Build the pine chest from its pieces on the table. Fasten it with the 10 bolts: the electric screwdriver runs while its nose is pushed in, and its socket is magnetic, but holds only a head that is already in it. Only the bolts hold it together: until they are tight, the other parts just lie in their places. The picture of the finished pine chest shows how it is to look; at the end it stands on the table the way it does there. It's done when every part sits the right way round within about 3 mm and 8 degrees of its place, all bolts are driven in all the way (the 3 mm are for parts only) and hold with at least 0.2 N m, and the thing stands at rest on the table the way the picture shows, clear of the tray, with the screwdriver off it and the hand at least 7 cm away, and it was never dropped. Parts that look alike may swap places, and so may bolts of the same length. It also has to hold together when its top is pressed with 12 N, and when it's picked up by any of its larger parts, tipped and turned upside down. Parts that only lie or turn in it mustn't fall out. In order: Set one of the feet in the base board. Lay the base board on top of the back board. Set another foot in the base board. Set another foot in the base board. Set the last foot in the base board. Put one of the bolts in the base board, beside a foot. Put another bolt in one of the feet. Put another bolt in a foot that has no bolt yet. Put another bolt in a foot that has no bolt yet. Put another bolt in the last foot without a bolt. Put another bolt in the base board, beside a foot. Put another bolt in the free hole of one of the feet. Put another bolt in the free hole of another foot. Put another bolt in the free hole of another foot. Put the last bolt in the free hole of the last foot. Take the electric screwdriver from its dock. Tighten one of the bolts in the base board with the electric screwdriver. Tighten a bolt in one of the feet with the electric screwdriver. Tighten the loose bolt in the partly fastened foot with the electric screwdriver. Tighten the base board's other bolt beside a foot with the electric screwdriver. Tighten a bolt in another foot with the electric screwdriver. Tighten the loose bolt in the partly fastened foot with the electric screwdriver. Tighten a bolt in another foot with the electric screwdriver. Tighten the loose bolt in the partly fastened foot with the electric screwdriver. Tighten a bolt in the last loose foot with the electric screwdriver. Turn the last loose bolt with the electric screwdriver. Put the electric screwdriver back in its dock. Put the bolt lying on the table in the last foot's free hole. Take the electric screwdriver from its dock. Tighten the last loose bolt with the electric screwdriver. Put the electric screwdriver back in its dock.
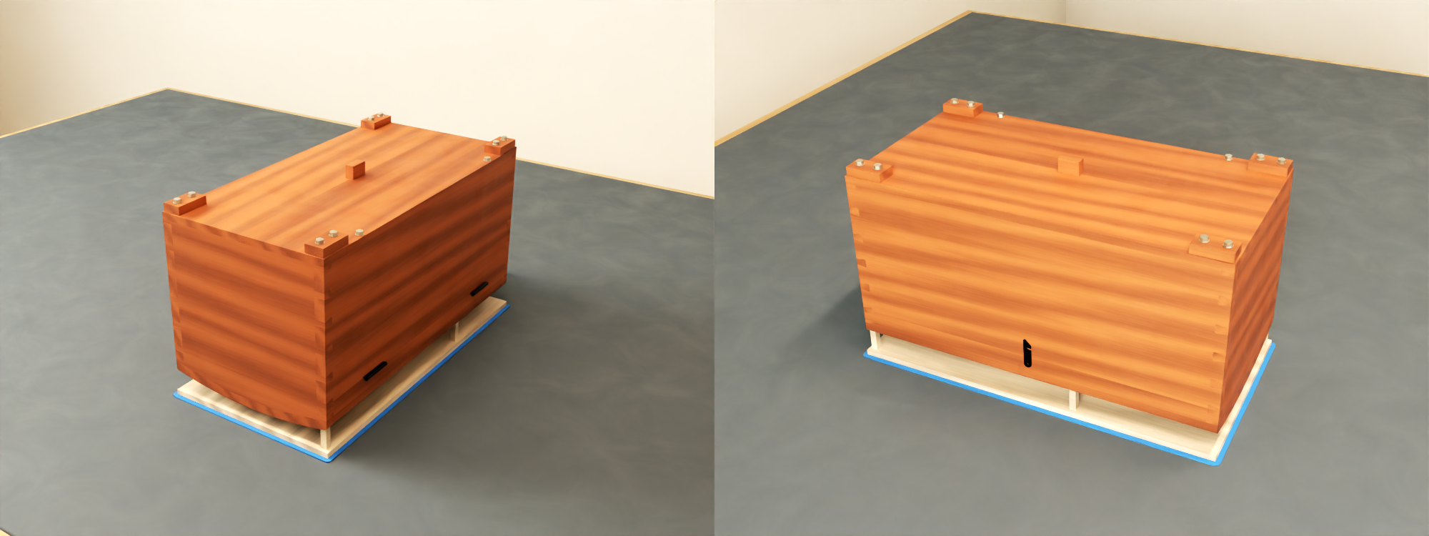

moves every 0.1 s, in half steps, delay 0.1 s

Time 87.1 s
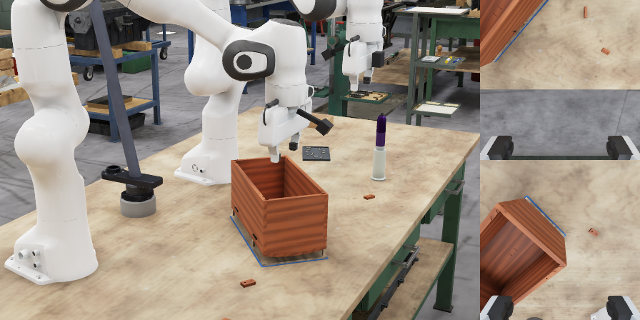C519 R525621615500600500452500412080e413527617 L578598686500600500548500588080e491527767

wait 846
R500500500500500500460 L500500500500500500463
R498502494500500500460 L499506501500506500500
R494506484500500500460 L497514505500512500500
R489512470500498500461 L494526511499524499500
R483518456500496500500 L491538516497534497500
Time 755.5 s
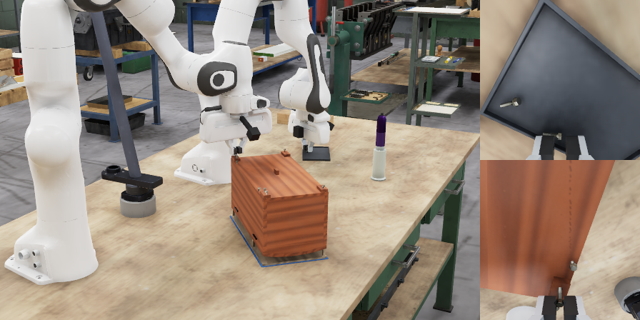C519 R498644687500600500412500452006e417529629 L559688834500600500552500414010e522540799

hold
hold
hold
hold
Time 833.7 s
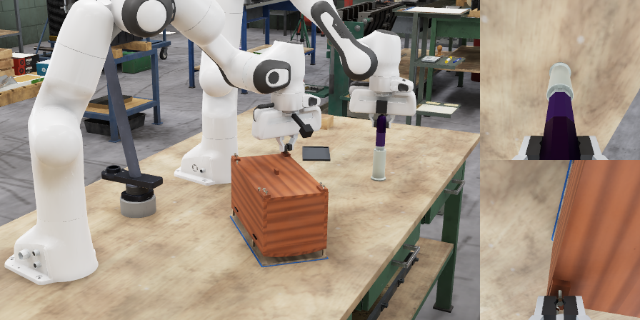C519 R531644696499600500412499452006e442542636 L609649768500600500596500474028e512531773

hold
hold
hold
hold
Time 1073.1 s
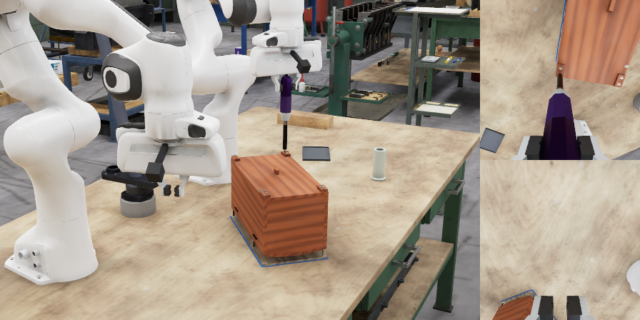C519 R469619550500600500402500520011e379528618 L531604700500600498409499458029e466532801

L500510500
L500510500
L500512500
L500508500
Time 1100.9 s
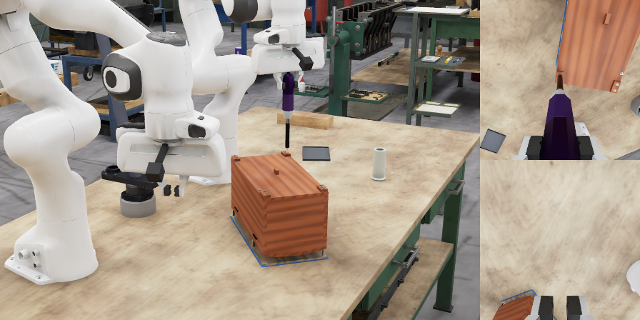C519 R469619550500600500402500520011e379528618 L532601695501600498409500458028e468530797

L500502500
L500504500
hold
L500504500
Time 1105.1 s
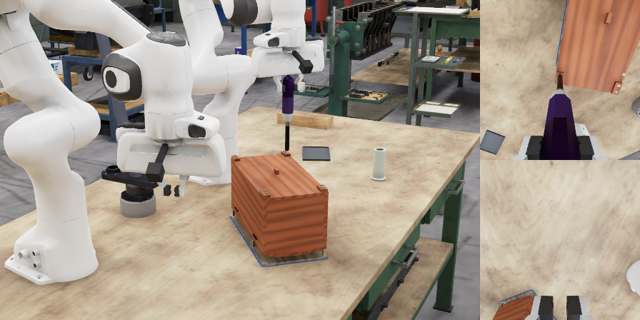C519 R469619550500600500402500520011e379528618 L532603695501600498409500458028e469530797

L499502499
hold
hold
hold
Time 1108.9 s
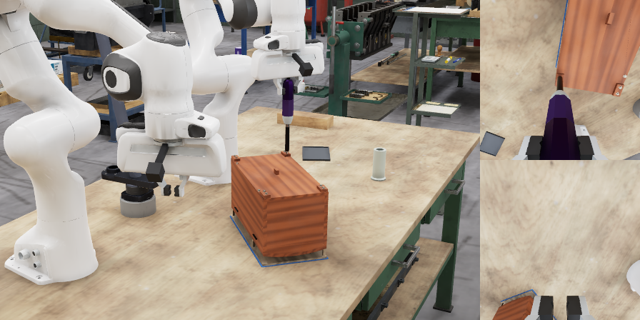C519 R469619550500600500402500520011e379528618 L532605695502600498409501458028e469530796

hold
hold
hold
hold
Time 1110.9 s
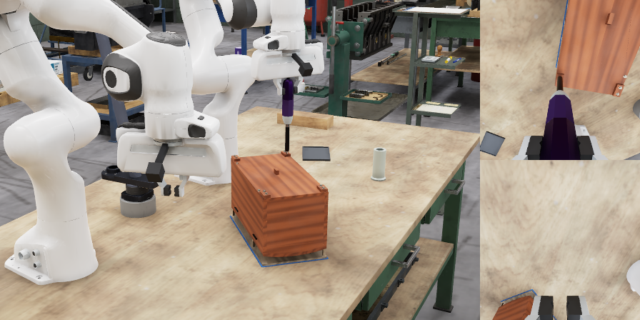C519 R469619550500600500402500520011e379528618 L532605695502600498409501458028e469530796

hold
hold
hold
hold
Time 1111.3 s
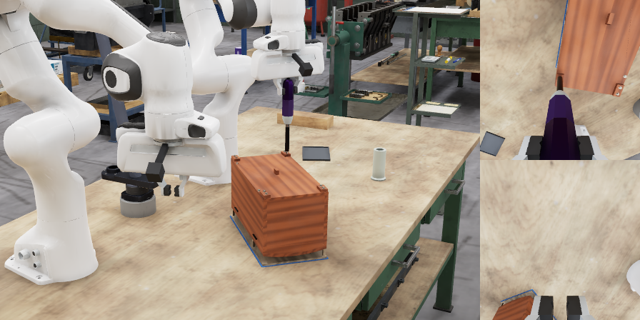C519 R469619550500600500402500520011e379528618 L532605695502600498409501458028e469530796

hold
hold
hold
hold
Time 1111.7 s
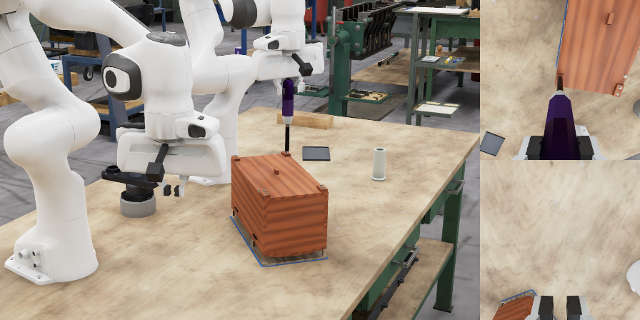C519 R469619550500600500402500520011e379528618 L532605695502600498409501458028e469530796

hold
hold
hold
hold
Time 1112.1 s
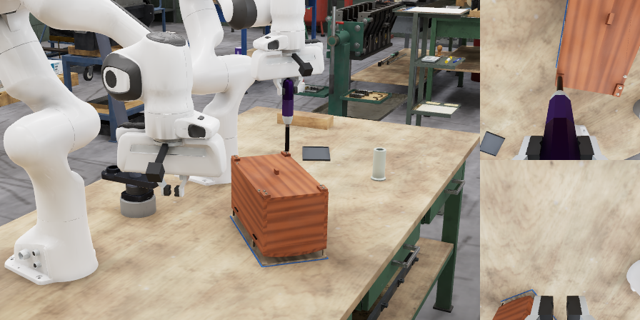C519 R469619550500600500402500520011e379528618 L532605695502600498409501458028e469530796

hold
hold
hold
hold
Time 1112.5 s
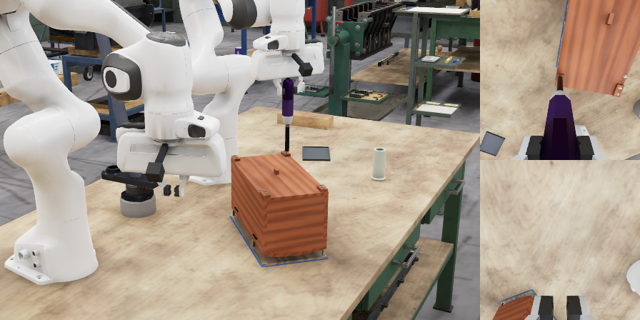C519 R469619550500600500402500520011e379528618 L532605695502600498409501458028e469530796

hold
hold
hold
hold
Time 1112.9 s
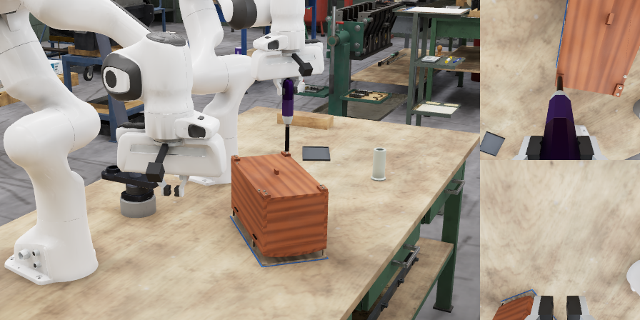C519 R469619550500600500402500520011e379528618 L532605695502600498409501458028e469530796

hold
hold
hold
hold
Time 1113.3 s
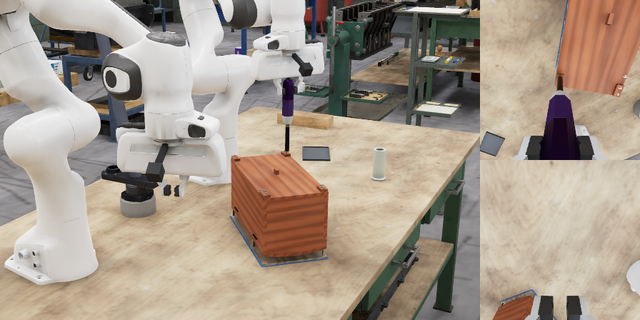C519 R469619550500600500402500520011e379528618 L532605695502600498409501458028e469530796

hold
hold
hold
hold
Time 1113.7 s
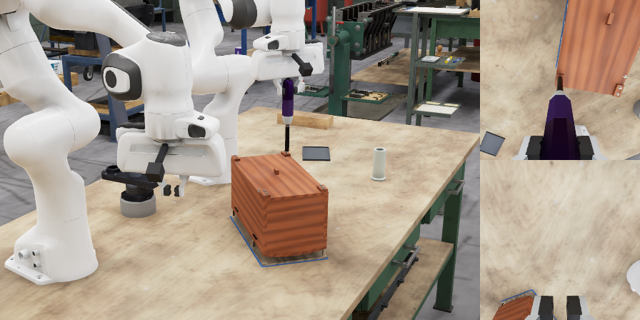C519 R469619550500600500402500520011e379528618 L532605695502600498409501458028e469530796

hold
hold
hold
hold
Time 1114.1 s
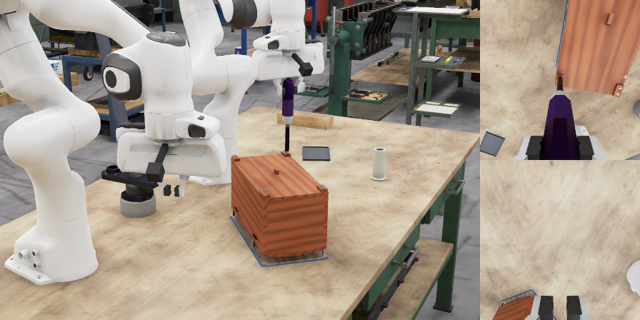C519 R469619550500600500402500520011e379528618 L532605695502600498409501458028e469530796

hold
hold
hold
hold
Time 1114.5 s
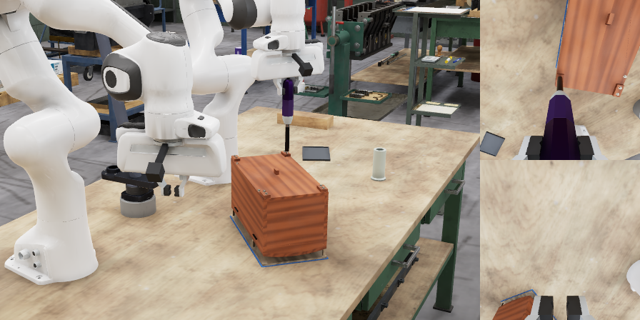C519 R469619550500600500402500520011e379528618 L532605695502600498409501458028e469530796

hold
hold
hold
hold
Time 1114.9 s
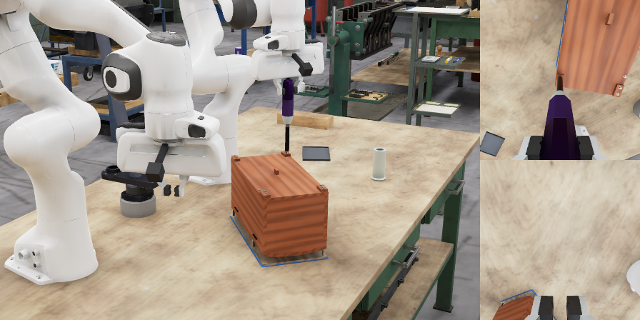C519 R469619550500600500402500520011e379528618 L532605695502600498409501458028e469530796

hold
hold
hold
hold
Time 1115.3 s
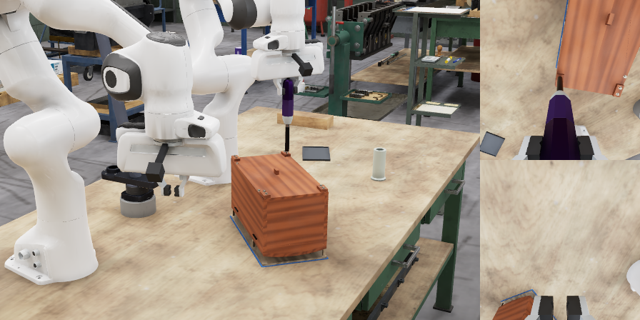C519 R469619550500600500402500520011e379528618 L532605695502600498409501458028e469530796

hold
hold
hold
hold
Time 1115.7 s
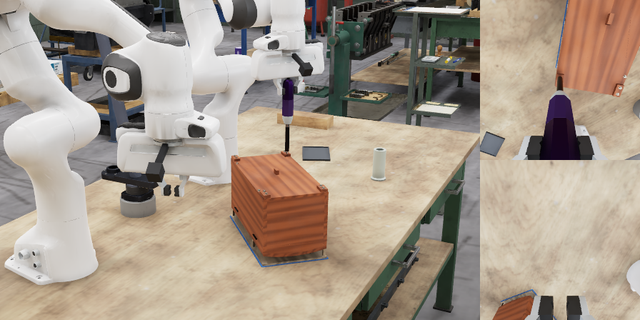C519 R469619550500600500402500520011e379528618 L532605695502600498409501458028e469530796

hold
hold
hold
hold
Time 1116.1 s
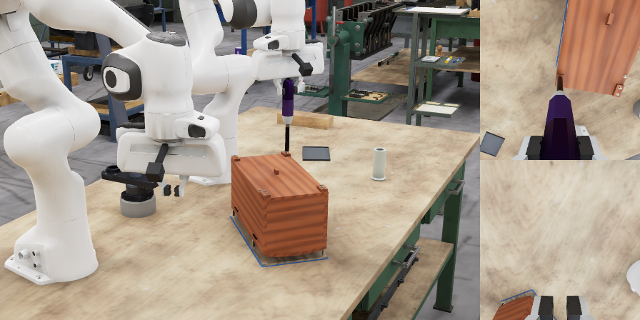C519 R469619550500600500402500520011e379528618 L532605695502600498409501458028e469530796

hold
hold
hold
hold
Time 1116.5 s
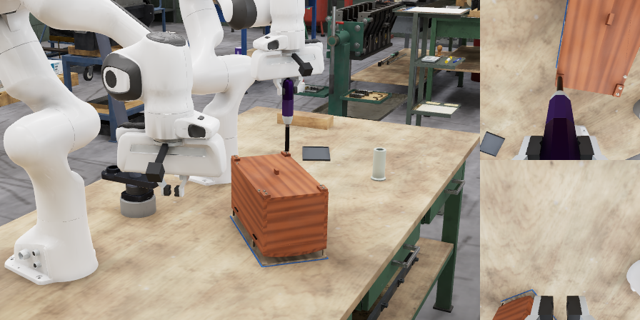C519 R469619550500600500402500520011e379528618 L532605695502600498409501458028e469530796

hold
hold
hold
hold
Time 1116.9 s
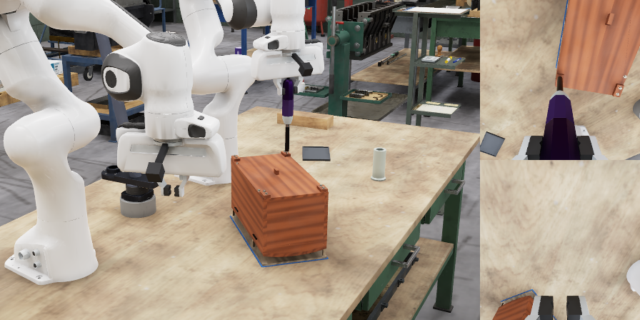C519 R469619550500600500402500520011e379528618 L532605695502600497409501458028e469530796

hold
hold
hold
hold
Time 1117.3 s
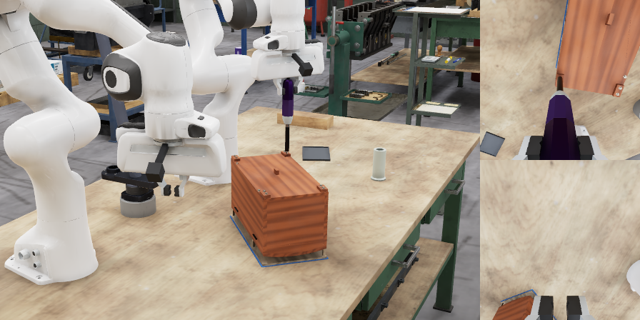C519 R469619550500600500402500520011e379528618 L532605695502600498409501458028e469530796

hold
hold
hold
hold
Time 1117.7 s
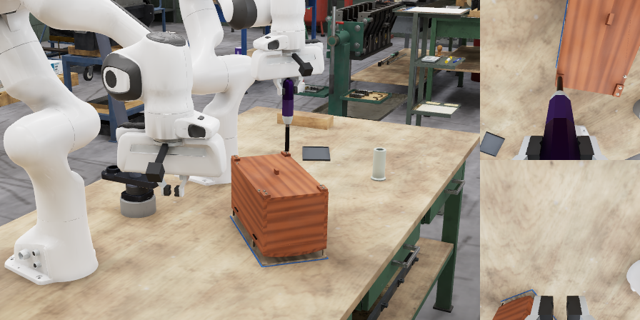C519 R469619550500600500402500520011e379528618 L532605695502600498409501458028e469530796

hold
hold
hold
hold
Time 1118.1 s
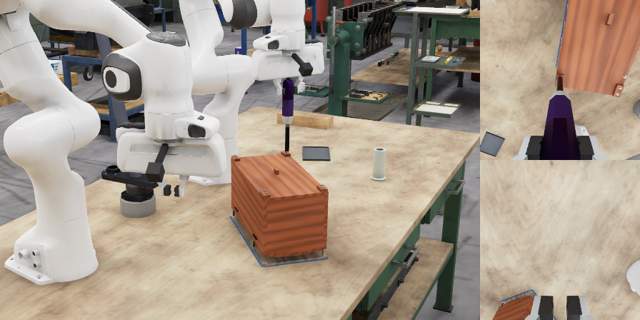C519 R469619550500600500402500520011e379528618 L532605695502600497409501458028e469530796

hold
hold
hold
hold
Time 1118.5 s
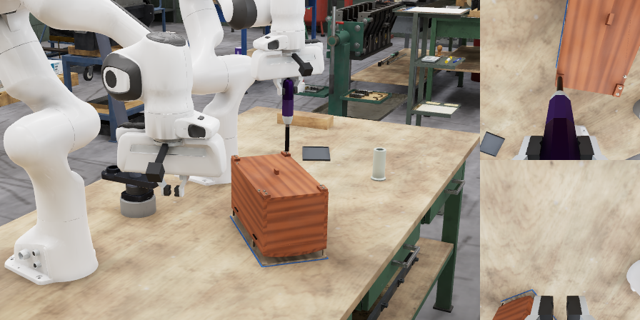C519 R469619550500600500402500520011e379528618 L532605695502600498409501458028e469530796

hold
hold
hold
hold
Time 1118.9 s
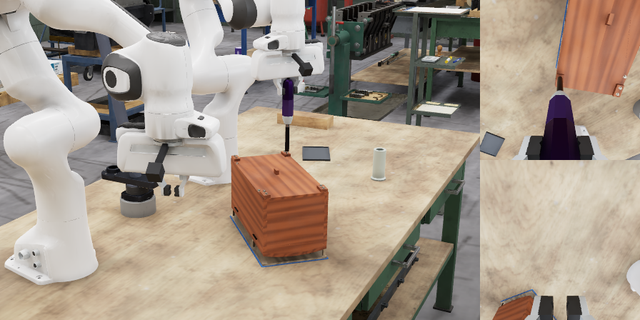C519 R469619550500600500402500520011e379528618 L532605695502600498409501458028e469530796

hold
hold
hold
hold
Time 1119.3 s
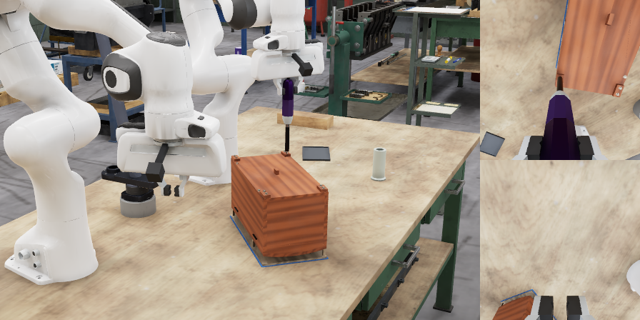C519 R469619550500600500402500520011e379528618 L532605695502600497409501458028e469530796

hold
hold
hold
hold
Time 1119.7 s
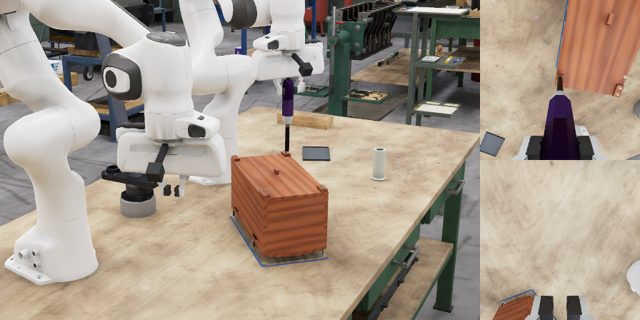C519 R469619550500600500402500520011e379528618 L532605695502600498409501458028e469530796

hold
hold
hold
hold
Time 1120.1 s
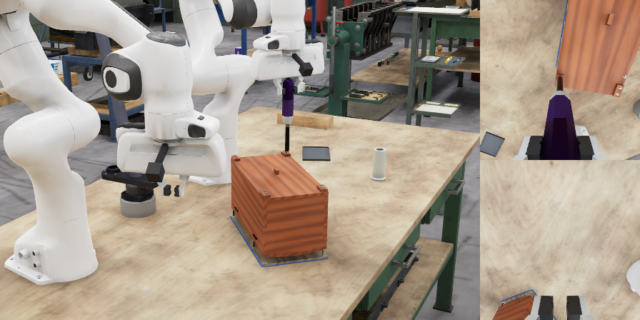C519 R469619550500600500402500520011e379528618 L532605695502600497409501458028e469530797

hold
hold
hold
hold
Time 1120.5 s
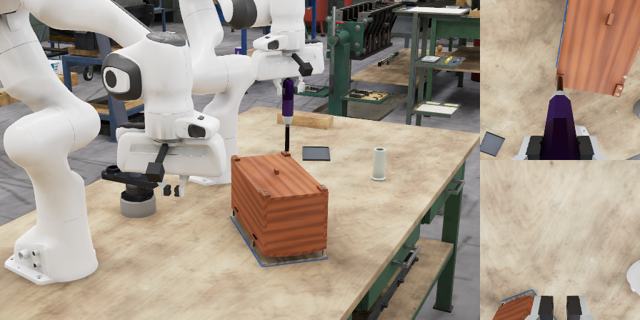C519 R469619550500600500402500520011e379528618 L532605695502600497409501458028e469530796

hold
hold
hold
hold
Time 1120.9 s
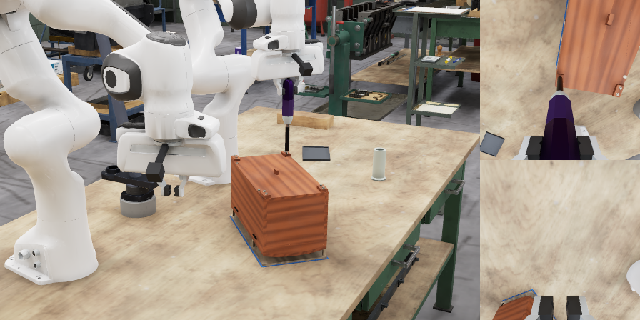C519 R469619550500600500402500520011e379528618 L532605695502600497409501458028e469530796

hold
hold
hold
hold
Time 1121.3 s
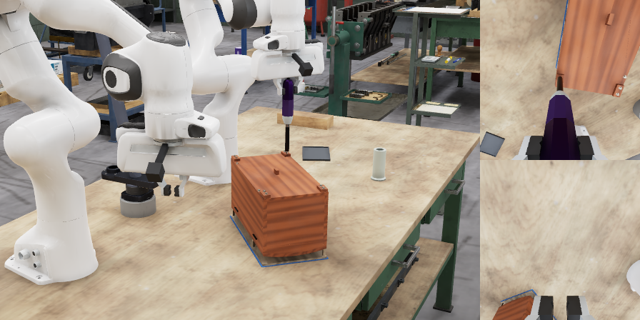C519 R469619550500600500402500520011e379528618 L532605695502600497409501458028e469530796

hold
hold
hold
hold
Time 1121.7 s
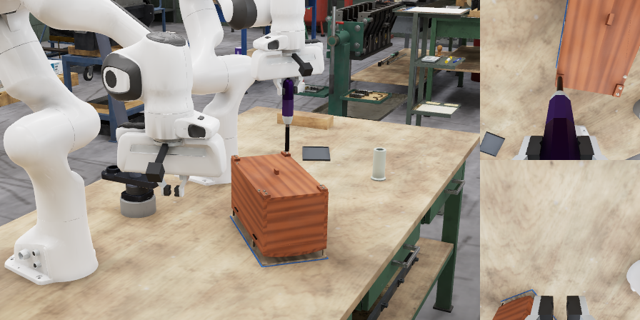C519 R469619550500600500402500520011e379528618 L532605695502600498409501458028e469530796

hold
hold
hold
hold
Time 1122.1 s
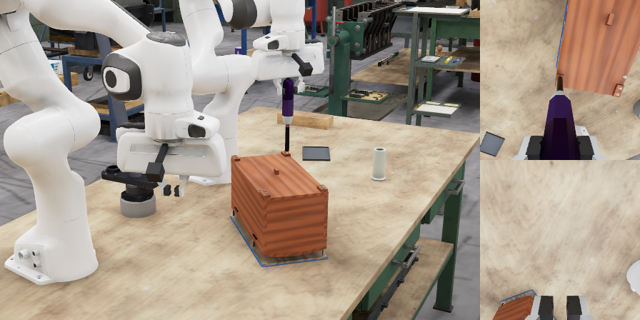C519 R469619550500600500402500520011e379528618 L532605695502600497409501458028e469530797

hold
hold
hold
hold
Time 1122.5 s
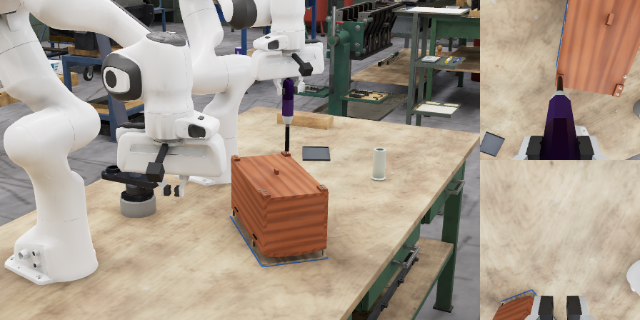C519 R469619550500600500402500520011e379528618 L532605695502600497409501458028e469530796

hold
hold
hold
hold
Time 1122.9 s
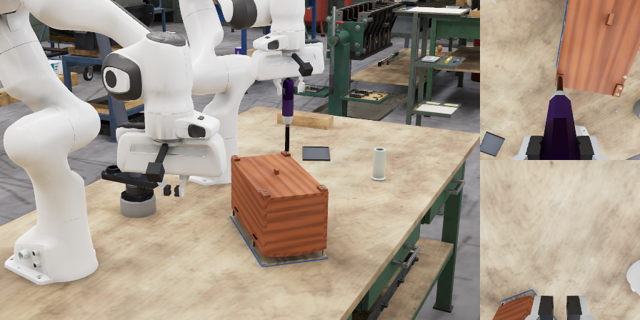C519 R469619550500600500402500520011e379528618 L532605695502600497409501458028e469530797

hold
hold
hold
hold
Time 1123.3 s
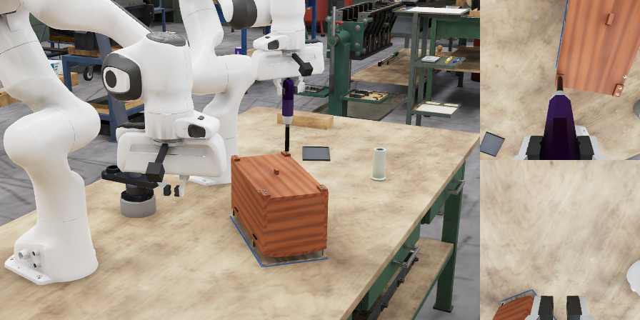C519 R469619550500600500402500520011e379528618 L532605695502600497409501458028e469530797

hold
hold
hold
hold
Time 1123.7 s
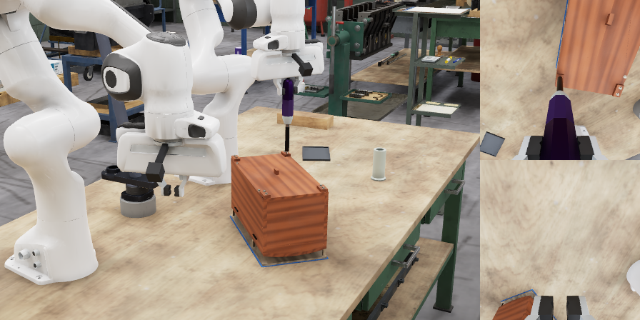C519 R469619550500600500402500520011e379528618 L532605695502600497409501458028e469530796

hold
hold
hold
hold
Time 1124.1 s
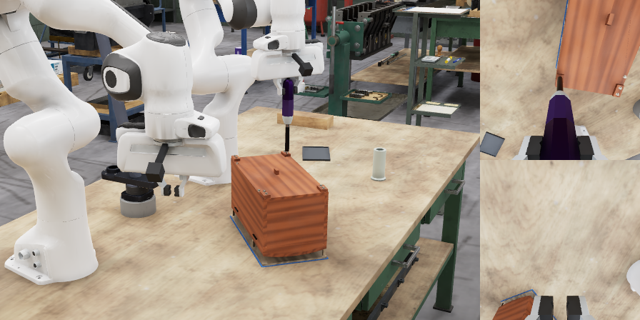C519 R469619550500600500402500520011e379528618 L532605695502600497409501458028e469530797

hold
hold
hold
hold
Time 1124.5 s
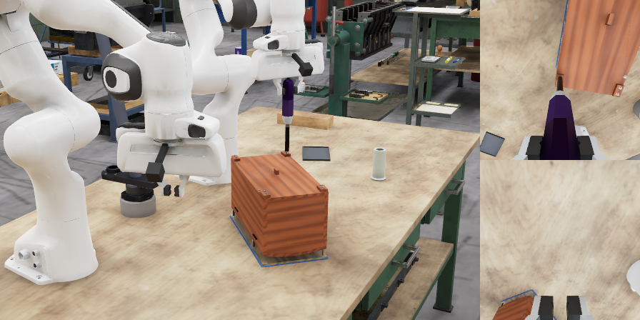C519 R469619550500600500402500520011e379528618 L532605695502600497409501458028e469530797

hold
hold
hold
hold
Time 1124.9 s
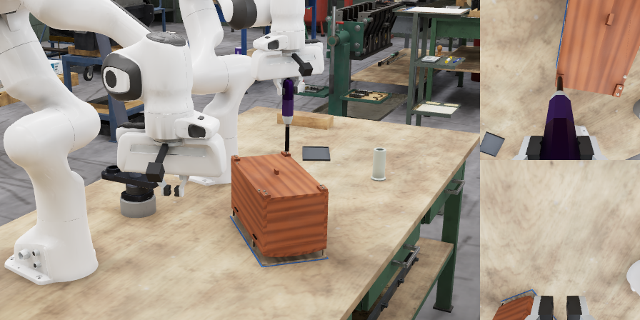C519 R469619550500600500402500520011e379528618 L532605695502600497409501458028e469530797

hold
hold
hold
hold
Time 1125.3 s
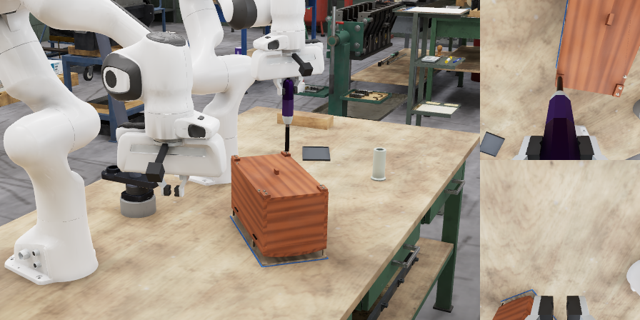C519 R469619550500600500402500520011e379528618 L532605695502600497409501458028e469530796

hold
hold
hold
hold
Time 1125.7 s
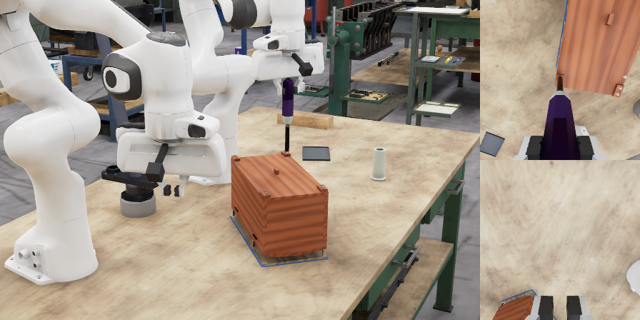C519 R469619550500600500402500520011e379528618 L532605695502600497409501458028e469530797

hold
hold
hold
hold
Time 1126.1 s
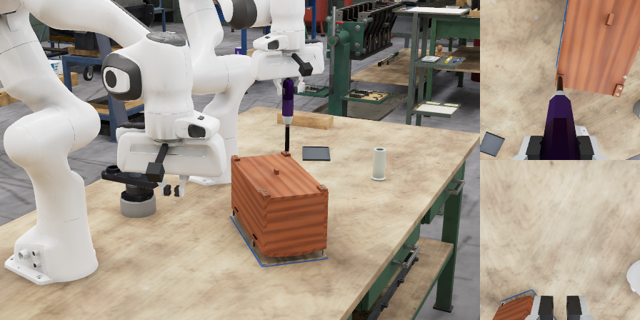C519 R469619550500600500402500520011e379528618 L532605695502600497409501458028e469530796

hold
hold
hold
hold
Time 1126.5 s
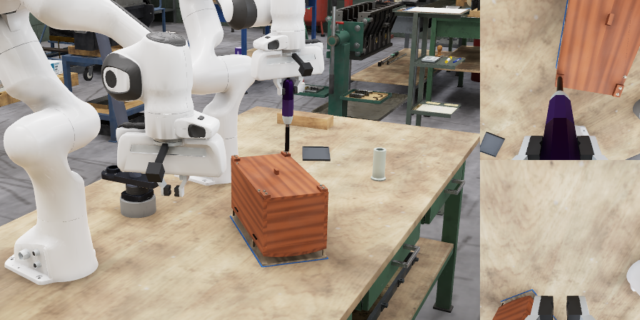C519 R469619550500600500402500520011e379528618 L532605695502600497409501458028e469530796

hold
hold
hold
hold
